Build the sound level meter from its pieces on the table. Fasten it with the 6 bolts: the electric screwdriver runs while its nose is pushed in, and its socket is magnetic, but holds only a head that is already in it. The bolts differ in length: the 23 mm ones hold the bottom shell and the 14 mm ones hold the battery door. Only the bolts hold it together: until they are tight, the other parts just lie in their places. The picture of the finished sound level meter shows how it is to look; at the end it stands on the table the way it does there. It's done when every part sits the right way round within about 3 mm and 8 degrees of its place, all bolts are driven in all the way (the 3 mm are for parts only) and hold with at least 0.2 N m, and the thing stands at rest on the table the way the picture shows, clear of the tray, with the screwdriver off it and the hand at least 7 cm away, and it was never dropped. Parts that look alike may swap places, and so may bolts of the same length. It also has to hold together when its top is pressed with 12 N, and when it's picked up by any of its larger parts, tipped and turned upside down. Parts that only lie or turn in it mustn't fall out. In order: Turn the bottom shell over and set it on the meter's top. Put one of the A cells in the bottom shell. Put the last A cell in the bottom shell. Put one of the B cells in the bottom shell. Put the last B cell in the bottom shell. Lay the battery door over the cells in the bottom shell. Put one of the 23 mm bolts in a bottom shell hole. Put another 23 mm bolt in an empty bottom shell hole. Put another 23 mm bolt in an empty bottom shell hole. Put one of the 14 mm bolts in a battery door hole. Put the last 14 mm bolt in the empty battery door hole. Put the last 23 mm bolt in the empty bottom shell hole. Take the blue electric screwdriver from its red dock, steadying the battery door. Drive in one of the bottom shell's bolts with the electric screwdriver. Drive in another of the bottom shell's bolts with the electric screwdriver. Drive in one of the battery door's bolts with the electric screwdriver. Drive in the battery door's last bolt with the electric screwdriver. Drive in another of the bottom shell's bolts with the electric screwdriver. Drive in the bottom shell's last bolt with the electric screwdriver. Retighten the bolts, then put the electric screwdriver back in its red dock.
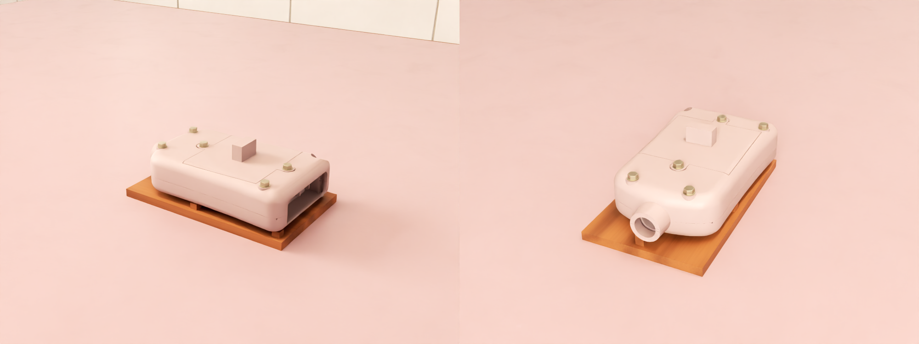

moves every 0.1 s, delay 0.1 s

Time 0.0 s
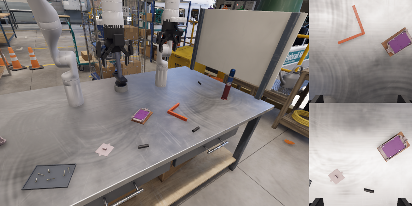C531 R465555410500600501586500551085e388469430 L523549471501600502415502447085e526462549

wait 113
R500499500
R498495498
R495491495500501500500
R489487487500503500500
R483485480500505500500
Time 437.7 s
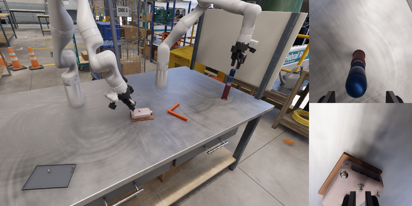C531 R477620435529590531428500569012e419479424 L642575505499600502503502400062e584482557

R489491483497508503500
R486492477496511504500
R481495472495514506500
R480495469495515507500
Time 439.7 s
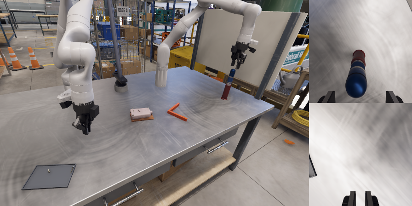C531 R435614373488599504529500596012e433485428 L642575505499600502503502400062e584482557

R478504471503516508500
R477504470504516508500
R477506469504515508500
R478507469504515507500
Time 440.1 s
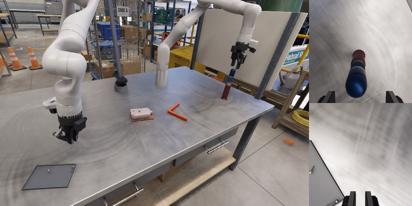C531 R426616362479597512548500588012e437493419 L642575505499600502503502400062e584482557

R478508471505516507500
R480510473505516506500
R482513475505514505500
R485514478504511504500
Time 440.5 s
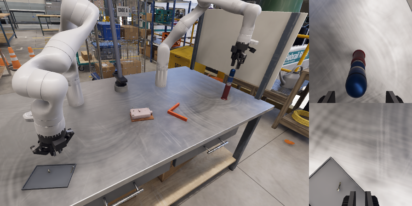C531 R417619349473593524567501574012e438508402 L642575505499600502503502400062e584482557

R488515482504509503500
R493514488503506502500
R496512494501503501500
R500507498
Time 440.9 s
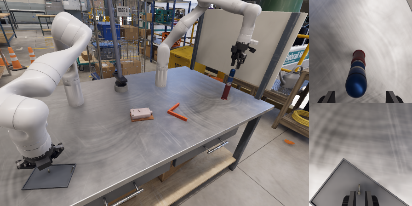C531 R411626341472590533577500564012e434523389 L642575505499600502503502400062e584482557

hold
hold
R501500500
hold
R500500500
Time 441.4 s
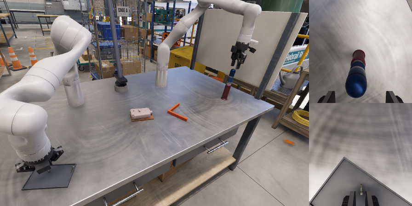C531 R411627341472590533577501563012e434523389 L642575505499600502503502400062e584482557

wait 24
R499502501
R497505503500499500500
R497510505
R498513505500498500500
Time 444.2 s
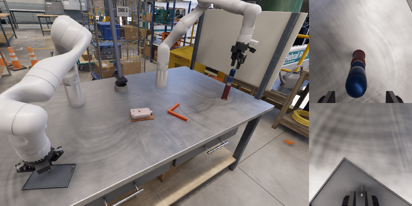C531 R410628342472590533577501564012e434523389 L642575505499600502503502400062e584482557

R498513503
R498511502
R498507501
R498505502
